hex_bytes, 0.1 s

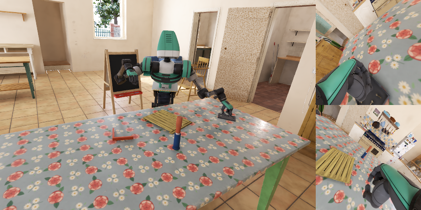R -157 415 1391, 13 97 -21, 50 -25 -83, 1, tips 18 35 106, 18 59 108, 6 44 74, -10 40 66, -21 39 59. L 622 636 1373, 1 100 0, -73 1 68, 0, tips 18 -41 105, 19 -54 107, 7 -45 63, -10 -43 56, -22 -42 51. Base. Camera 1424, 2 38 92, 100 -6 0

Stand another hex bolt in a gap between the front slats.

800800800800800800FBD80080080080080080080080080080080080080080080088083F7C28067FE81BFFF800800800800800800800800800800800800800800800800800800
